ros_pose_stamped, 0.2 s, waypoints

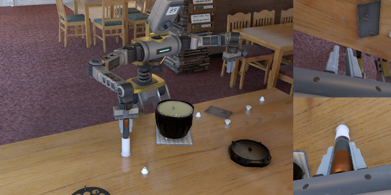R 453 -516 143, 0 0 -100, -37 -93 0, 30. L 378 311 241, -1 0 -100, -9 -100 0, 14. Base. Camera 1605 -1303 991, -71 56 -44, 61 79 2
right_pose: {position: {x: 0.4527, y: -0.5159, z: 0.1431}, orientation: {x: 0.982, y: -0.190, z: 0.002, w: 0.001}}
right_gripper: {position: 0.0305}
left_pose: {position: {x: 0.3784, y: 0.3109, z: 0.2411}, orientation: {x: -0.999, y: 0.043, z: 0.003, w: 0.001}}
left_gripper: {position: 0.0143}
base: {forward: 0.0000, left: 0.0000, turn_left: 0.000}

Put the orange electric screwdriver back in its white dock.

right_pose: {position: {x: 0.4527, y: -0.5159, z: 0.1411}, orientation: {x: 0.982, y: -0.190, z: 0.003, w: 0.001}}
right_gripper: {position: 0.0000}
left_pose: {position: {x: 0.3782, y: 0.3111, z: 0.2411}, orientation: {x: -0.999, y: 0.043, z: 0.003, w: 0.000}}
